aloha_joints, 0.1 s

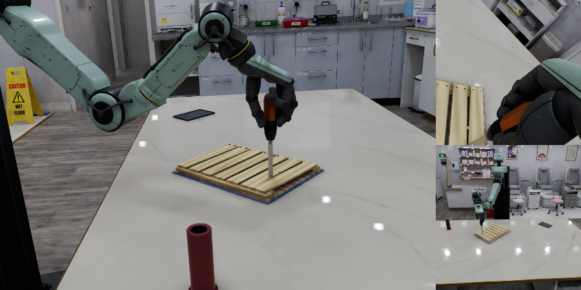R joints 8 42 89 21 -99 -28, 756 -8 173, 2 -1 -100, 87 49 1, 19, tips 19 36 148, 31 73 149, 8 76 150, -14 52 67. Torso joints 527. Base. Camera 870 -999 445, -23 92 -32, 97 22 -5
[0.141, 0.731, 1.561, 0.368, -1.727, -0.492, 0.17, 0.019, 0.036, 0.148, 0.031, 0.073, 0.149, 0.008, 0.076, 0.150, -0.014, 0.052, 0.067, 0.527, 0.000, 0.000, 0.000]

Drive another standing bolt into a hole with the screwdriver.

[0.141, 0.727, 1.561, 0.367, -1.726, -0.492, 0.04, 0.024, 0.075, 0.131, 0.028, 0.055, 0.142, 0.007, 0.055, 0.140, -0.014, 0.052, 0.067, 0.527, 0.000, 0.000, 0.000]
